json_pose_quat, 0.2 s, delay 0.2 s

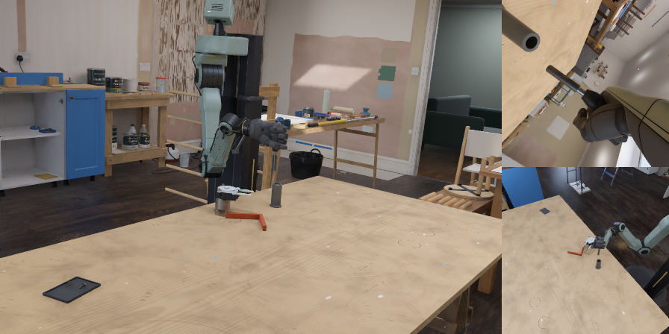R 281 571 273, 46 89 -2, -89 46 -2, 0, tips 44 75 124, 26 47 79, 7 46 79, -13 43 73. Base. Camera 1903 1707 615, -77 -60 -22, -63 77 7
{"arm": {"position": [0.281, 0.571, 0.273], "rotation": [0.600, -0.379, 0.607, 0.359], "gripper": 0.000, "thumb": [0.044, 0.075, 0.124], "index": [0.026, 0.047, 0.079], "middle": [0.007, 0.046, 0.079], "ring": [-0.013, 0.043, 0.073]}, "base": [0.000, 0.000, 0.000]}

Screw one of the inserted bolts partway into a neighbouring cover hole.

{"arm": {"position": [0.348, 0.546, 0.279], "rotation": [0.639, -0.310, 0.660, 0.245], "thumb": [0.043, 0.078, 0.122], "index": [0.027, 0.055, 0.070], "middle": [0.008, 0.057, 0.073], "ring": [-0.013, 0.050, 0.063]}}
